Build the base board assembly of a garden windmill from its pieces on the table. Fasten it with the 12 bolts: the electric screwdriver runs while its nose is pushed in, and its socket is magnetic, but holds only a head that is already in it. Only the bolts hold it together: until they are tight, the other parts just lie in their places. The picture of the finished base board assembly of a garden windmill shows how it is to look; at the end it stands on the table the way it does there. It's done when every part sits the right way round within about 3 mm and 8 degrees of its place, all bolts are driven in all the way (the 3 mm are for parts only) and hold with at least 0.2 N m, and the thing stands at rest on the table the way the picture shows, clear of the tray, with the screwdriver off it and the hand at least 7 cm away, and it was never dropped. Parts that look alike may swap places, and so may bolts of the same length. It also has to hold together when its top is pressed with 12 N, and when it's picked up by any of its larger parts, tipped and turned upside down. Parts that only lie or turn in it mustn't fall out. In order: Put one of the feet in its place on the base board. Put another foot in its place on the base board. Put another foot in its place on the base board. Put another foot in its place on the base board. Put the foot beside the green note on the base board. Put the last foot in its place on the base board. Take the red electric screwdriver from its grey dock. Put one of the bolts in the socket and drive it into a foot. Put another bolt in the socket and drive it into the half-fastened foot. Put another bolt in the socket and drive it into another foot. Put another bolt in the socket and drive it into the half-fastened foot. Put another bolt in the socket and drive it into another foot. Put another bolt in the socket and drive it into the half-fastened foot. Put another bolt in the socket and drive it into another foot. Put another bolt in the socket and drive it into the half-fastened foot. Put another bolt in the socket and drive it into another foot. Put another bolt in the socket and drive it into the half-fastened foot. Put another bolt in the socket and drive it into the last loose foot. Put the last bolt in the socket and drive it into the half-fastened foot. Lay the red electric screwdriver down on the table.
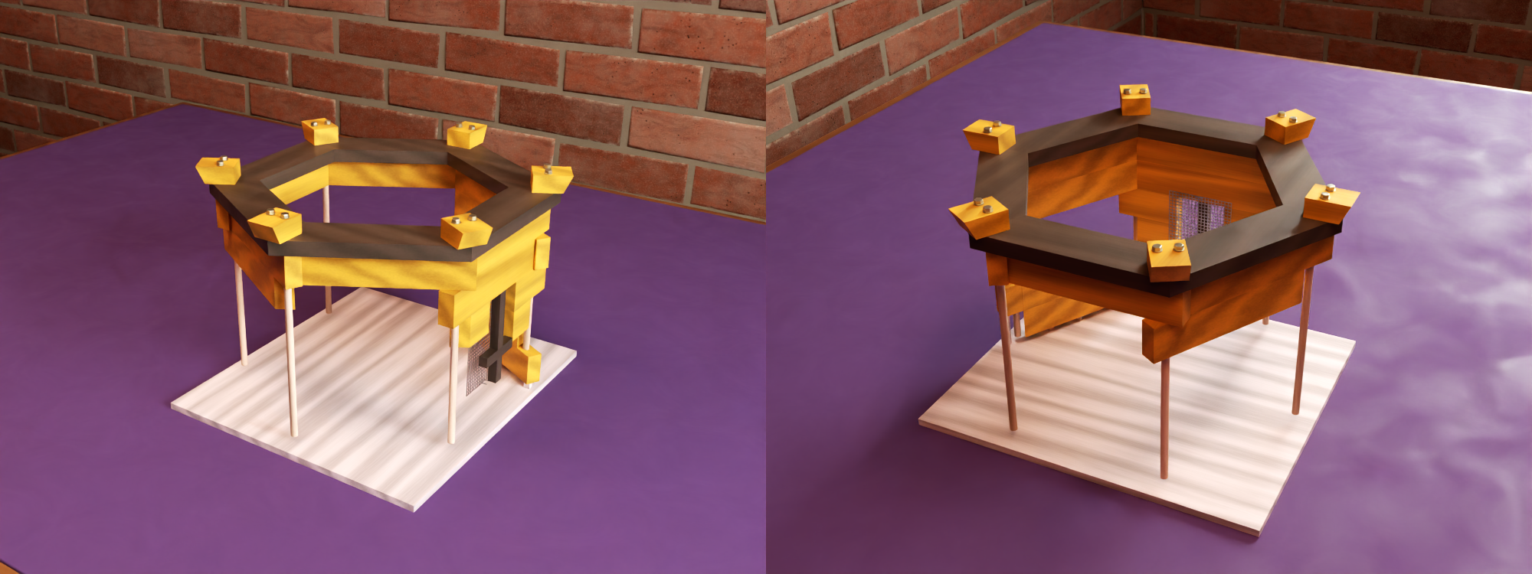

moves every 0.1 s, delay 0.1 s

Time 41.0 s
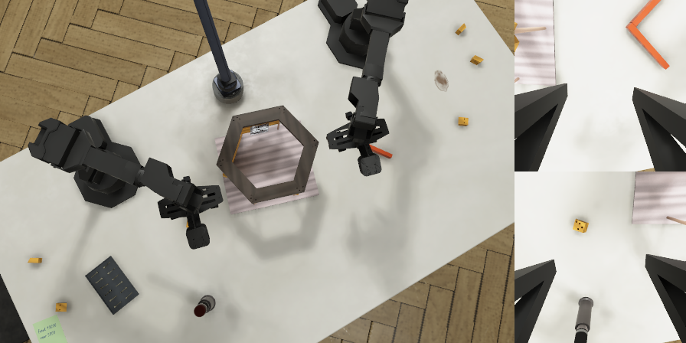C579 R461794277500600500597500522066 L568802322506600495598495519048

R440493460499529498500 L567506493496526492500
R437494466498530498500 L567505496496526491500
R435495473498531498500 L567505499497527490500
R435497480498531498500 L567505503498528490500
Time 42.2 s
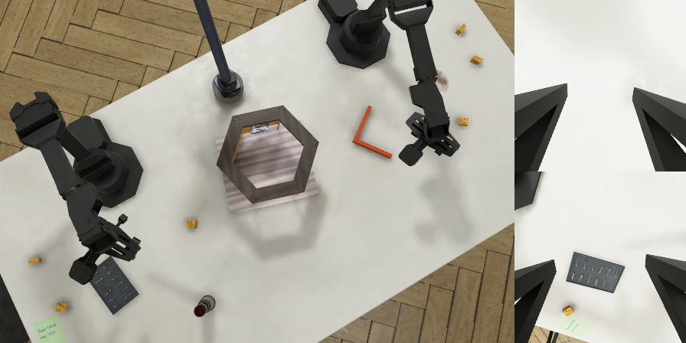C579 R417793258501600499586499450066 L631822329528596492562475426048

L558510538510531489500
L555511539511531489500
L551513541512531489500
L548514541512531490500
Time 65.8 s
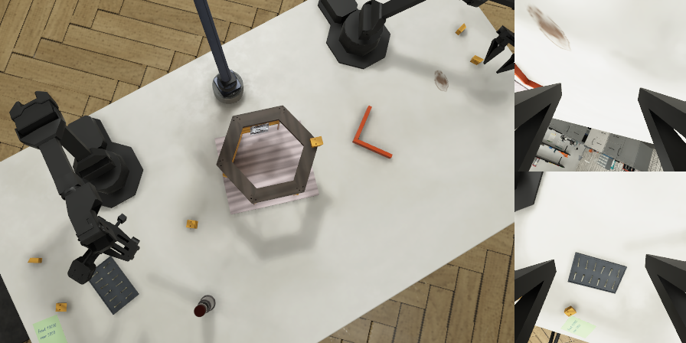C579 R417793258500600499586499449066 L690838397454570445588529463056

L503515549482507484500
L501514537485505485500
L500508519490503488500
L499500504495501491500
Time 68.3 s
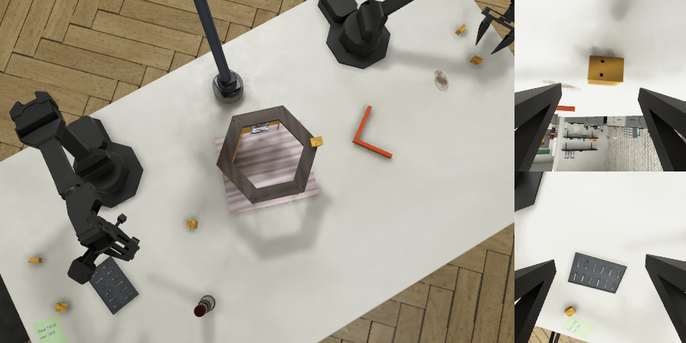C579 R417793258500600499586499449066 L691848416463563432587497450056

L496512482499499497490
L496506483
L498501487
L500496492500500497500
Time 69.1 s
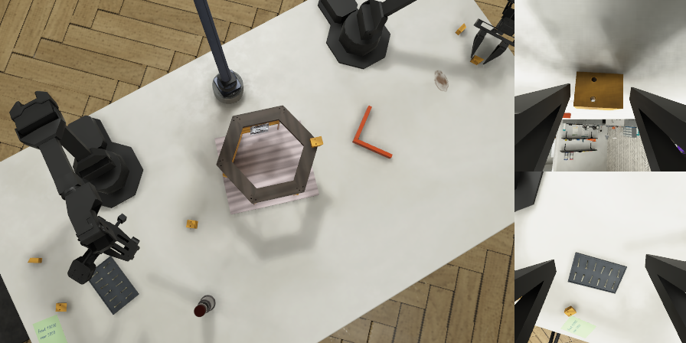C579 R417793258500600499586499449066 L688855409464563431587496451044

L503490499500500497460
hold
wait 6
L504485500
L505474500500500497500
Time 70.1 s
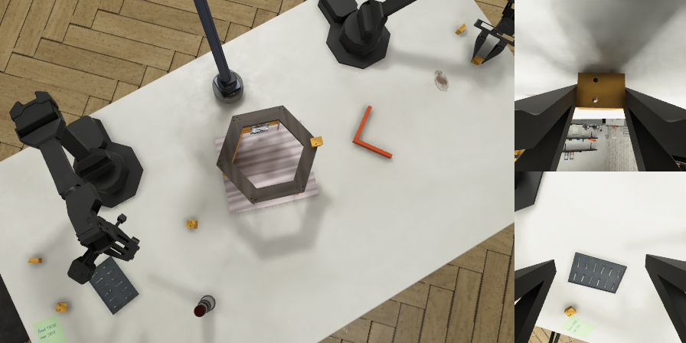C579 R417793258501600499586499449066 L688855409464563431587495451031

L505465500500500496500
L506460500
L506464499
L506473499
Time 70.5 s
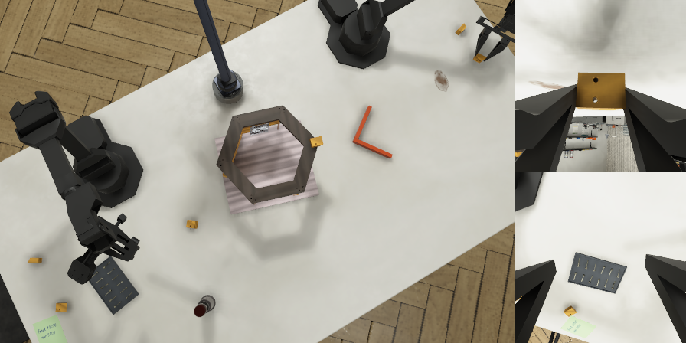C579 R417793258501600499586499449066 L688849409464563431587496451031

hold
hold
hold
hold
L505484499
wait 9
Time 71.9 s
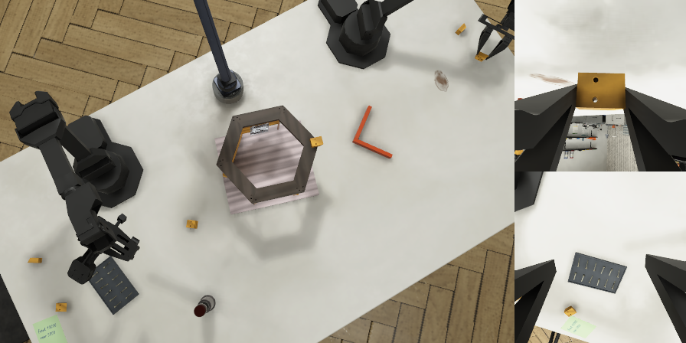C579 R417793258501600499586499449066 L688847409464563431587495451031

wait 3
L505480497500500496500
L505471492501500498500
L503462481503499500500
L500456464506498504500
L495454448510497508500
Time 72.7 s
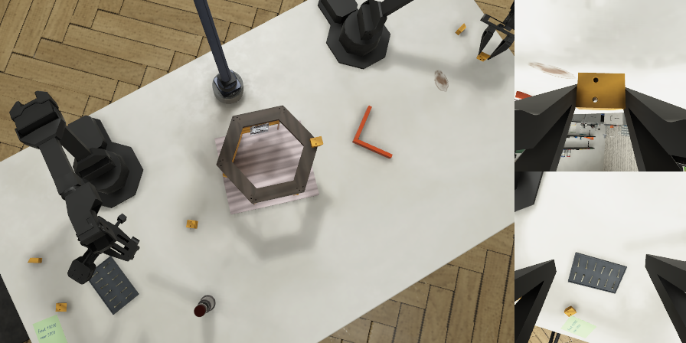C579 R417793258501600499586499449066 L688843407463563432588500452031

L489456438512497511500
L483459435513497511500
L479462435514496510500
L476463437514495509500
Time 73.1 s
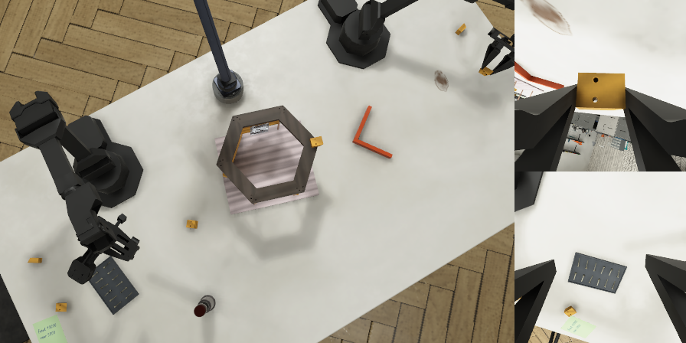C579 R417793258501600499586499449066 L683834388455566440588523459031

L473463439514494509500
L471464441514494508500
L466464444514494507500
L461464445514494506500
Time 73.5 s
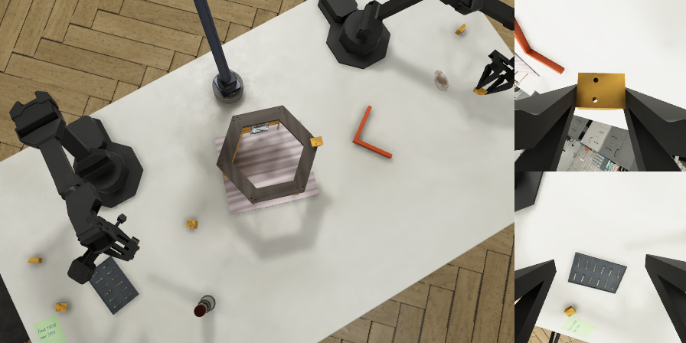C579 R417793258501600499586499449066 L673828369448568449585544472031

L455464447514494506500
L451465448515493506500
L446466450515493505500
L444468453515493505500
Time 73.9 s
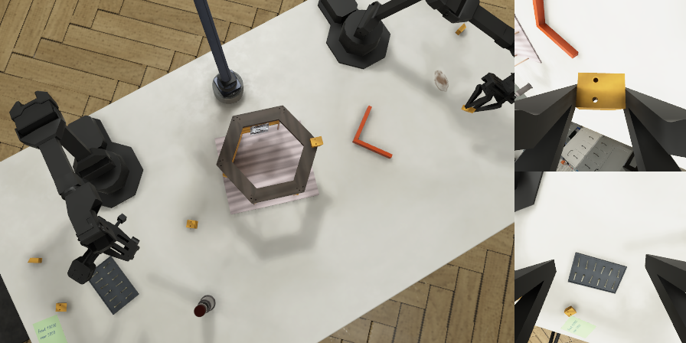C579 R417793258501600499586499449066 L659820352443571458581558489031

L442469457514493505500
L440471462514493505500
L438472467514493504500
L436473470514492504500
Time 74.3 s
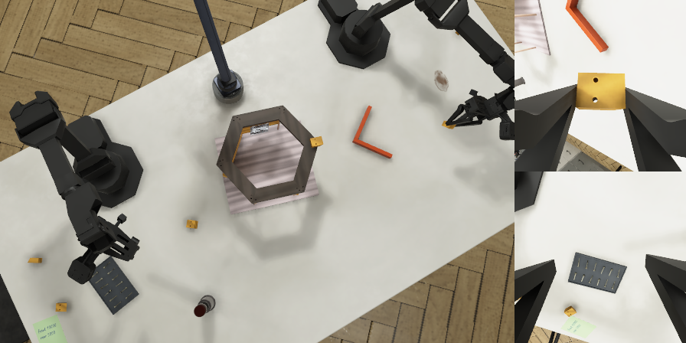C579 R417793258501600499586499449066 L640815338440573468575565509031

L434475474515492504500
L434476477515492503500
L432476482514492503500
L431475486514492502500
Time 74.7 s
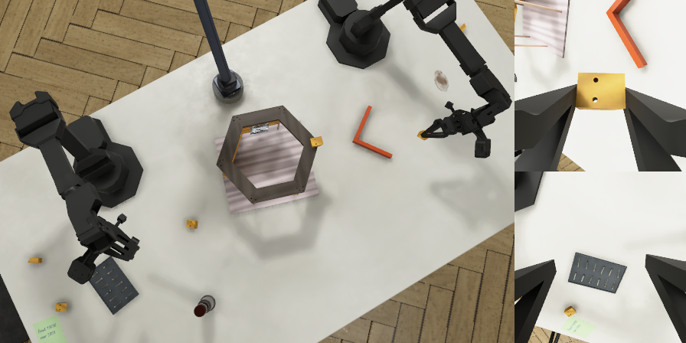C579 R417793258501600499586499449066 L619810330438575478568566531031

L430473490513492502500
L430472494513491502500
L430472499513491501500
L431473503513491501500
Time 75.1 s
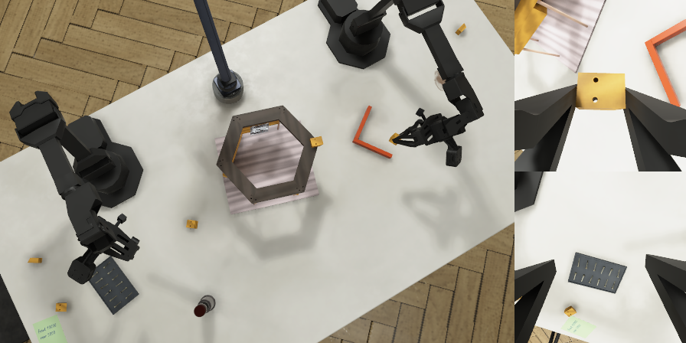C579 R417793258501600499586499449066 L597805326437576486561560551031

L431474506513491501500
L431475510513491501500
L431476515513491500500
L431477519513491500500
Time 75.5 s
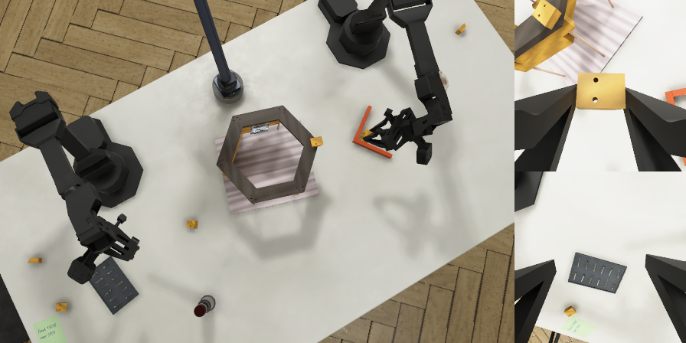C579 R417793258501600499586499449066 L575801328437577494553549569031

L432478523514491500500
L434479526514491500500
L434481529514490500500
L436485532513490500500
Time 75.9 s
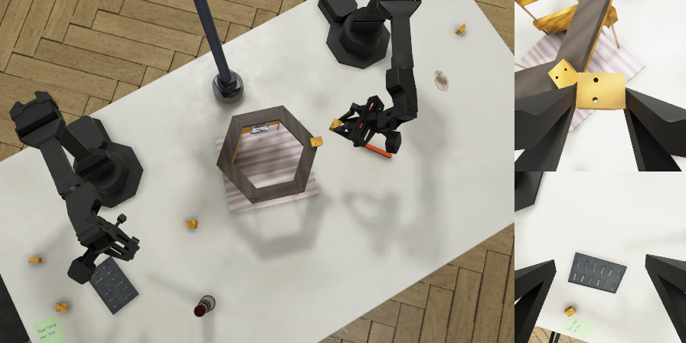C579 R417793258501600499586499449066 L553797335437578503545533583031

L439489535513491499500
L444494536512491499500
L450499534510492499500
L458504529508494500500
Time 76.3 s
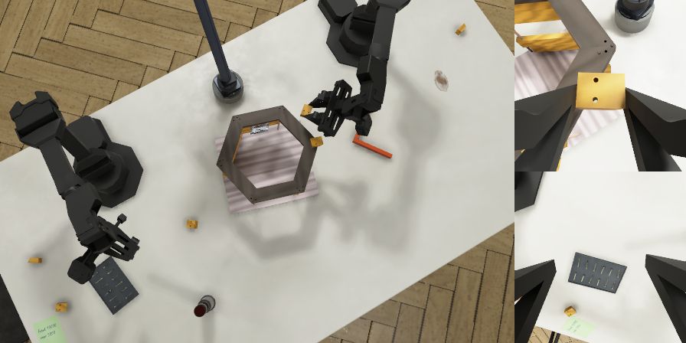C579 R417793258501600499586499449066 L533797345439578511535515593031

L468510520505496500500
L477512511503497500500
L484510504501498501500
L489507501
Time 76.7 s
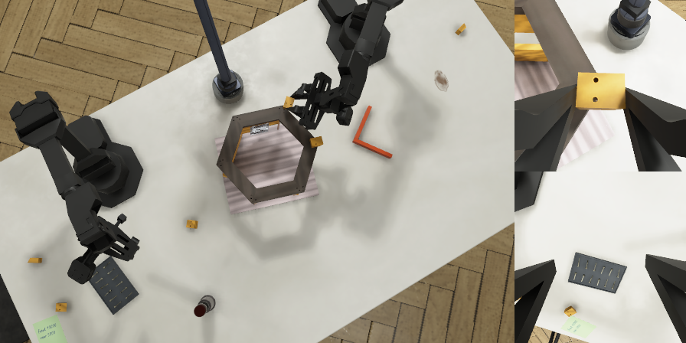C579 R417793258501600499586499449066 L523802351439578514531507595031

L492506499500500501500
L494505499
L495504499
L495503500
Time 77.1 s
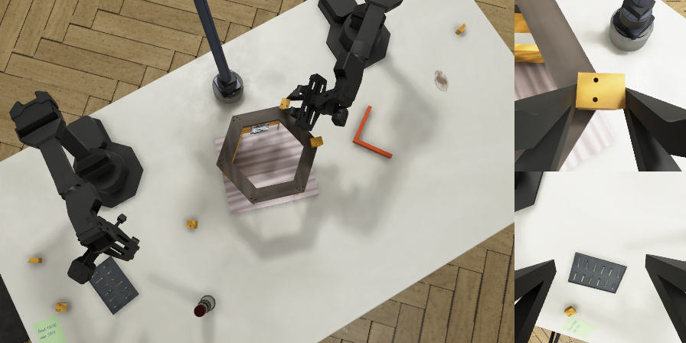C579 R416793258501600499586499449066 L521804351439578514530507595031

hold
hold
hold
hold
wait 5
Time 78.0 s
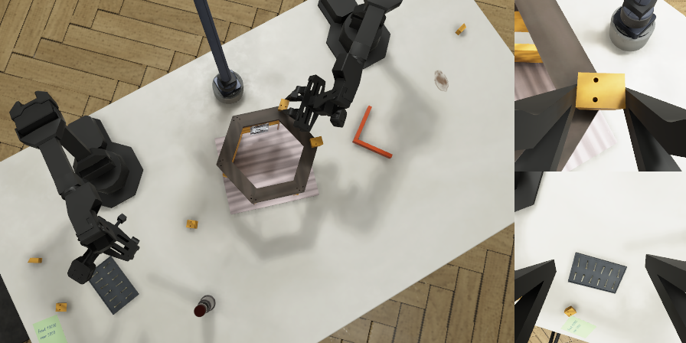C579 R416793258501600499586499449066 L521806351439578514530507595031

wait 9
L497497500
L496498500
L495499499
L495499499
L496499499
L497499499
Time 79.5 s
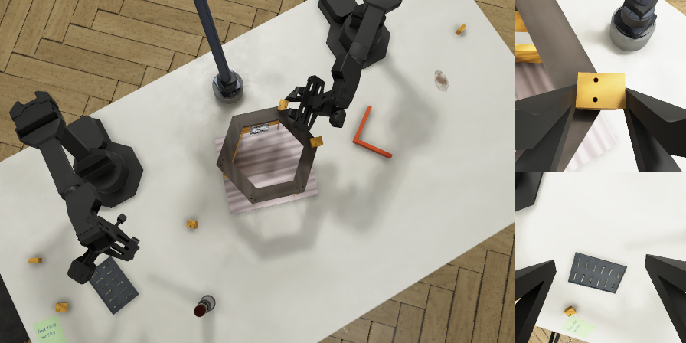C579 R416793258501600499586499449066 L520806351439578514530506595031

hold
hold
L498499500
hold
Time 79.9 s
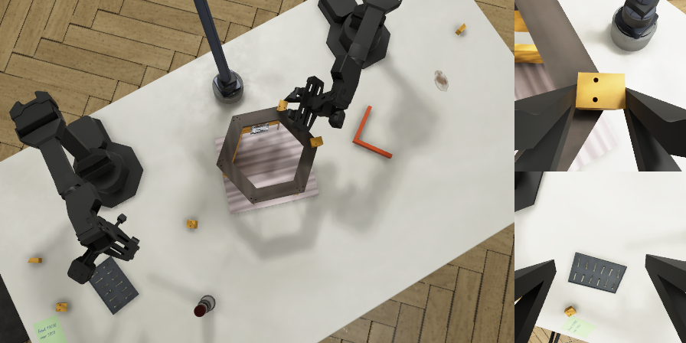C579 R416793258501600499586499449066 L520807351439578514530507595031

L498500500
hold
L498500501
L498501501
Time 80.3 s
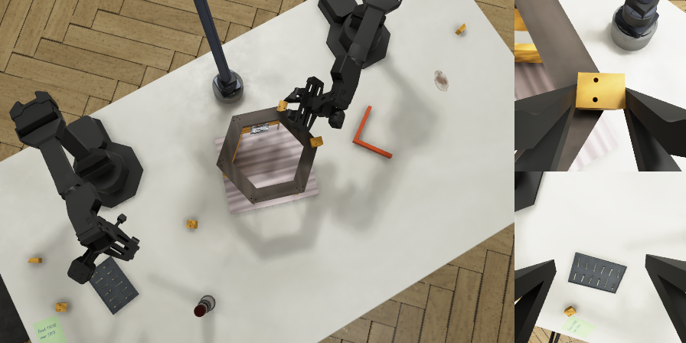C579 R416793258501600499586499449066 L520807351439578514530507595031

hold
hold
hold
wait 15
L498499500499500501514
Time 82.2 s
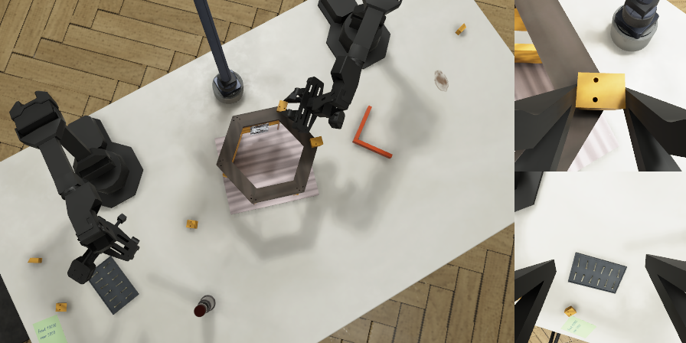C579 R416793258501600499586499449066 L520808351439578514530507595031

L498497500
L498496500
hold
L501490499
L505480497497500502500
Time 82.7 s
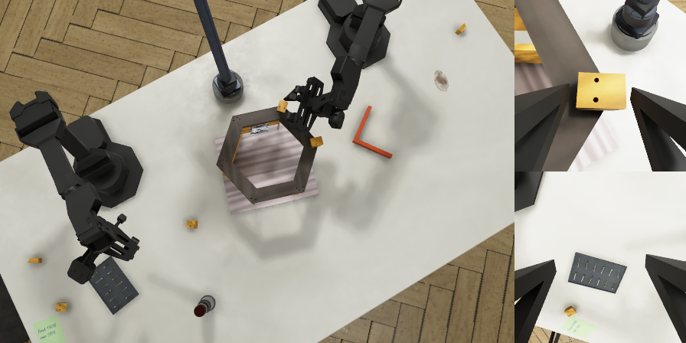C579 R416793258501600499586499449066 L520808351439578514530507595045

L510471496496500502500
L514466494
L514466496
L511470497
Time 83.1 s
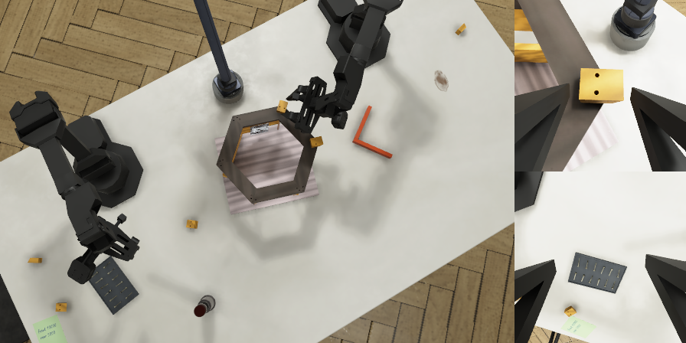C579 R416793258501600499586499449066 L522805350439578514530507595045

L507476499
L504480500
L502483500
hold
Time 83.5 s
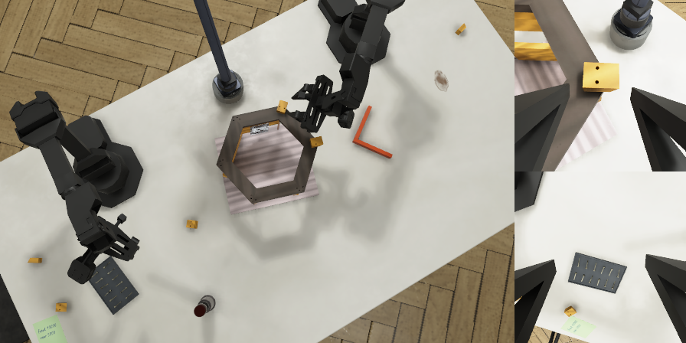C579 R416793258501600499586499449066 L525801349438578514530507595045

hold
hold
hold
hold
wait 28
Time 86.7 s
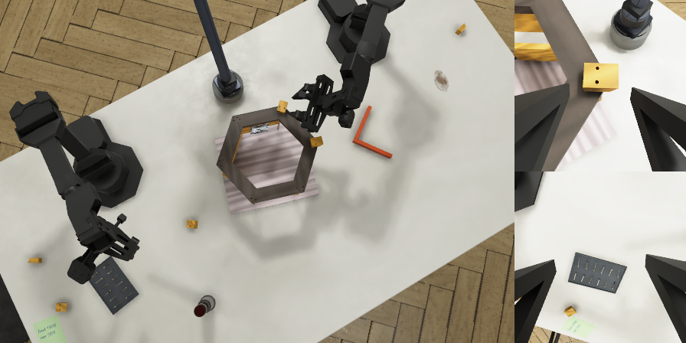C579 R416793258501600499586499449066 L525800349438578514531507595045

L502485499
L509480496495500502500
L518476491493500502500
L533477481489499503500
L545481474486498504511
L556486469483497504500
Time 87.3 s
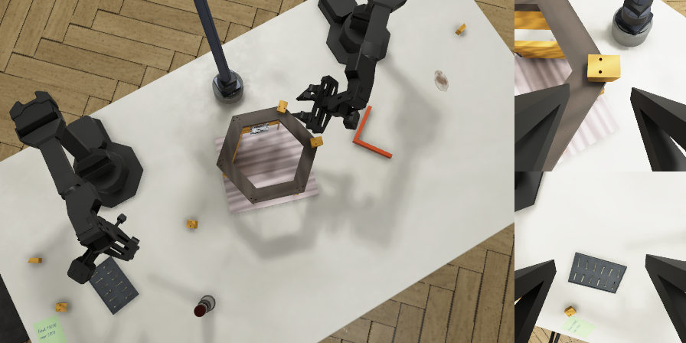C579 R416793258501600499586499449066 L529798347438577512531510595045

L561490468482497503500
L564494472481497501500
L564498477482497500500
L564499481482497499500
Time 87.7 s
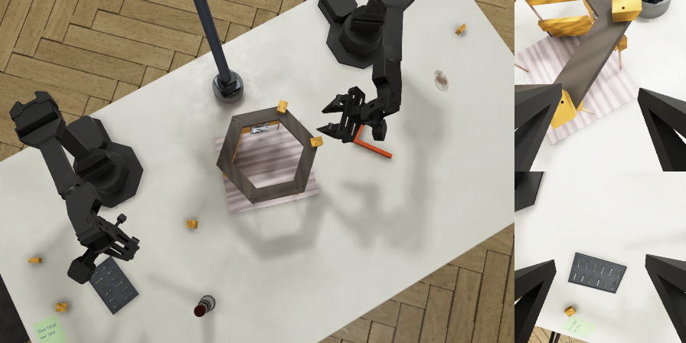C579 R416793258501600499586499449066 L548798336436577498529527592056

L564499484482497498500
L565500488481496497500
L567501491482496496500
L569502495482496495500
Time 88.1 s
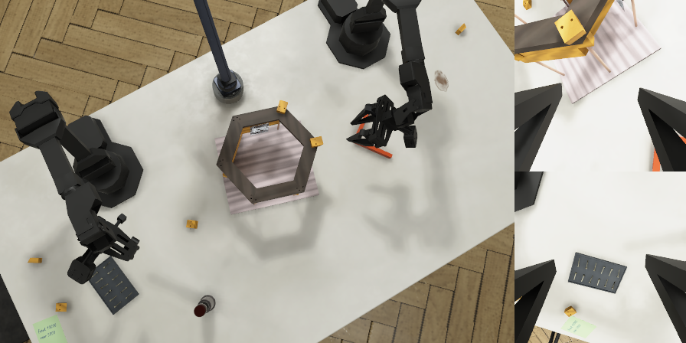C579 R416793258501600499586499449066 L569801330438576483528542586056

L570503499482496494500
L569504503483496492500
L568505508483496491500
L567505512484496490500
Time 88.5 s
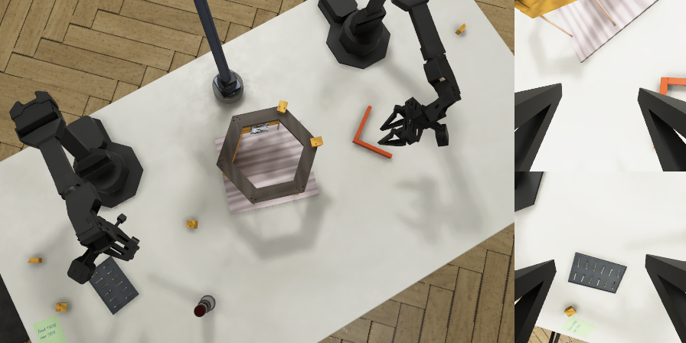C579 R416793258501600499586499449066 L592805328443576468529555578056

L566505515484496489500
L566504519485496488500
L565503523486496487500
L563502528487496487500
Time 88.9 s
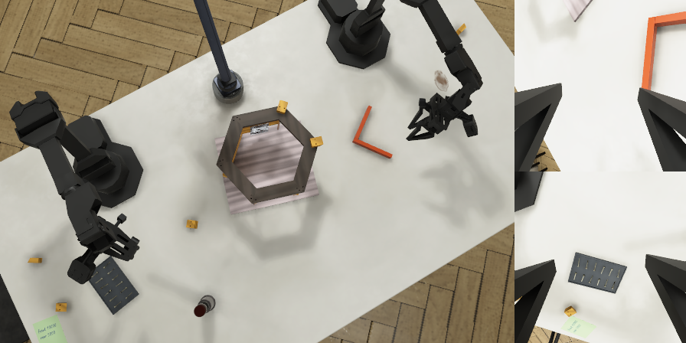C579 R416793258501600499586499449066 L614810333452575455533563570056

L561502532488496486500
L559501535489496485500
L556501538490496484500
L553501542491496483500
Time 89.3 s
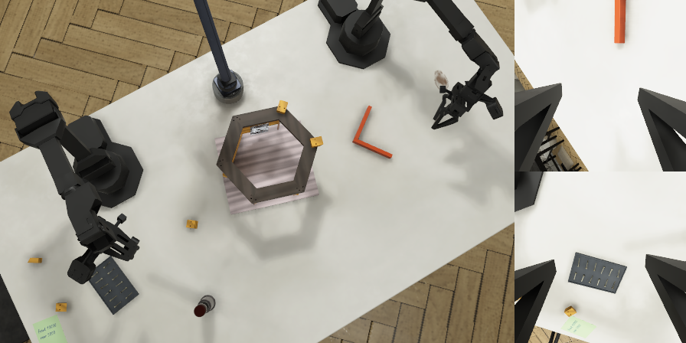C579 R416793258501600499586499449066 L634814342464575445540566563056

L550503545492496482500
L548505549493496482500
L547507553494496482500
L546508556495495481500
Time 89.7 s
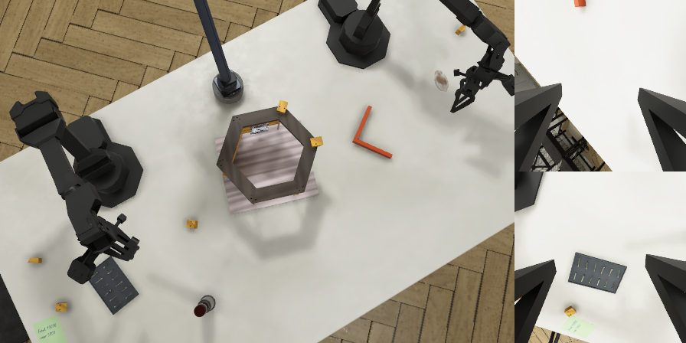C579 R416793258501600499586499449066 L651818356479576438550563560056

L543509558496495481500
L537509560498495481500
L531508561499496481500
L525507562501496481500
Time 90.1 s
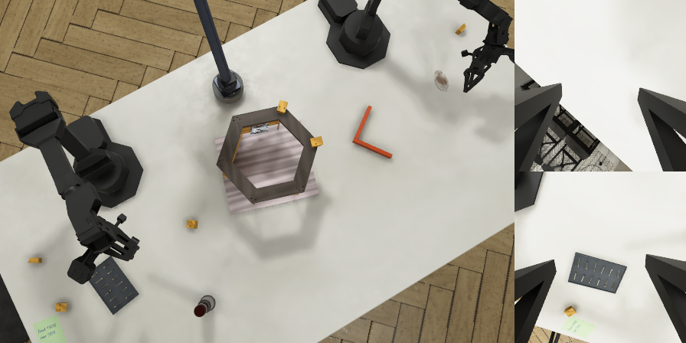C579 R416793258501600499586499449066 L666824375496576435560554559056

L522506562502495480500
L519506564504495481500
L517507566505495481500
L512508569506496482500
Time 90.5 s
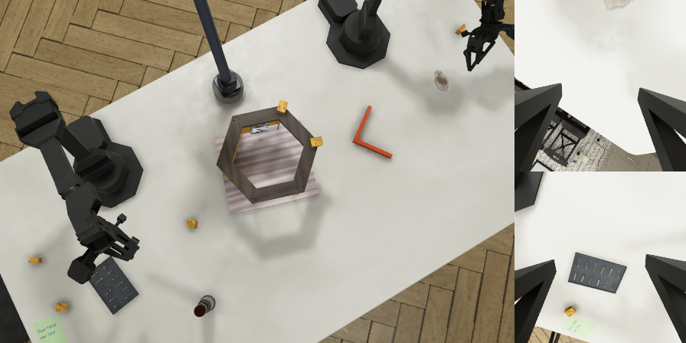C579 R416793258501600499586499449066 L673829395513576437567540562056

L507509570508496482500
L500510569509496483500
L495512567510495484500
L492517565511496485500
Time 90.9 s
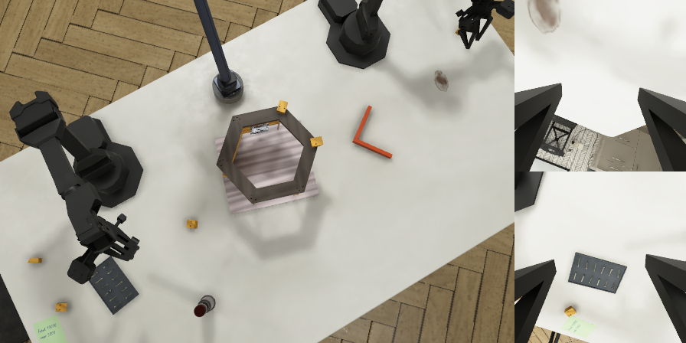C579 R416793258501600499586499449066 L676834418529577443571522566056

L490520562511496487500
L490521554510496489500
L492521542508496493500
L497519525506497495500
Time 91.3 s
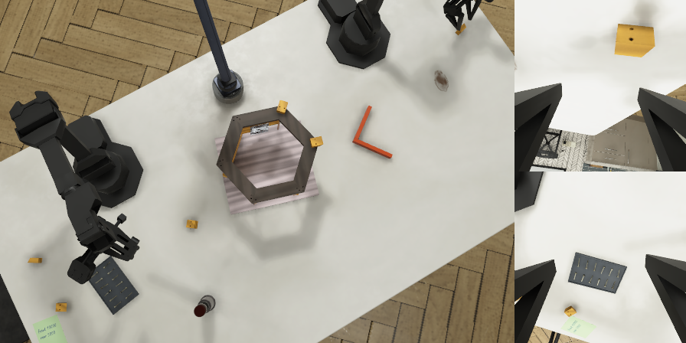C579 R416793258501600499586499449066 L673841438542578454572503570056

L502515511
L504509503502499499500
L503504500
hold
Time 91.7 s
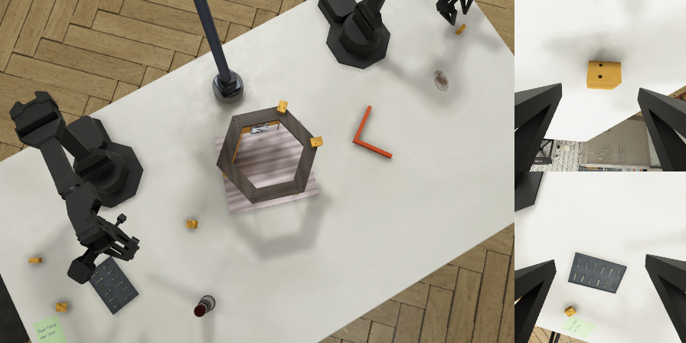C579 R416793258501600499586499449066 L672846444546579459570496571056

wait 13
L501499500500500499500
hold
L504501498
L509506496500500499500
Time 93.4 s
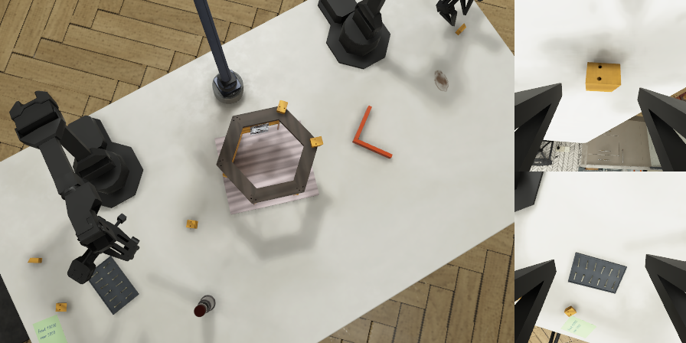C579 R416793258501600499586499449066 L673847444546579459570496571056

L513512493500500499494
L514516491
L514515491500500499489
L512512493
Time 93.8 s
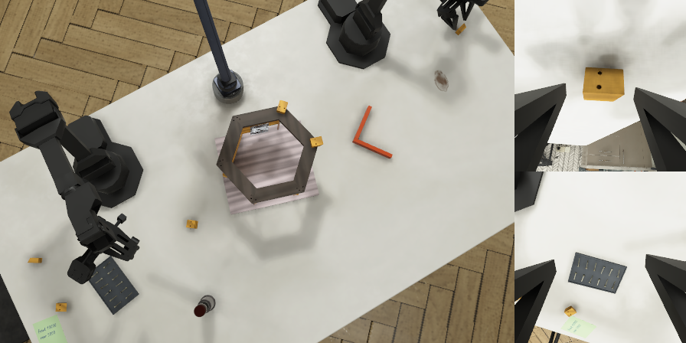C579 R416793258501600499586499449066 L675851442545579459571496571045

L510508495
hold
hold
hold
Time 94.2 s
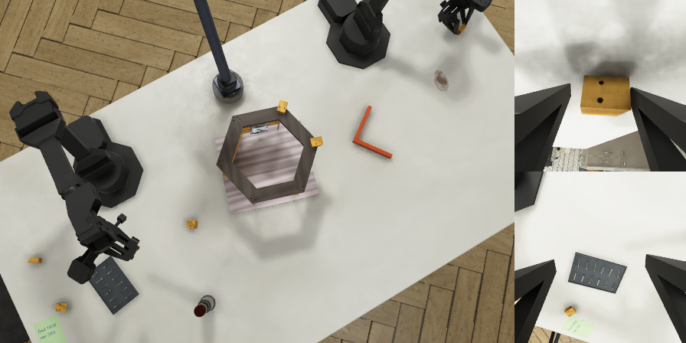C579 R416793258501600499586499449066 L677855440545579458571497571043

L505497502501500498460
L505497502501500498460
L504497501501500498460
L504497501
